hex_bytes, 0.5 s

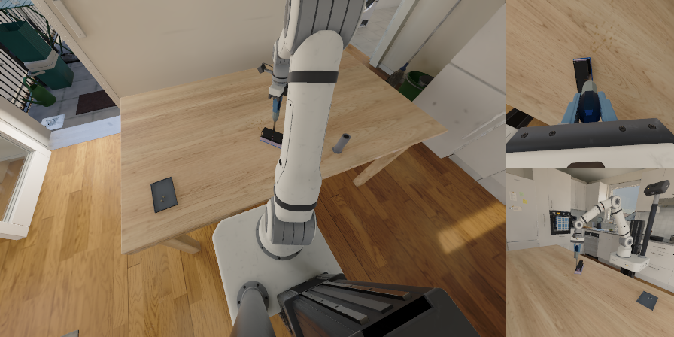R 108 525 634, 1 100 0, 47 0 88, 29. Base. Camera 1487, 0 86 51, 100 0 0

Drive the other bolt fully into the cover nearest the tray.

7F5803812800800800FF0800800800
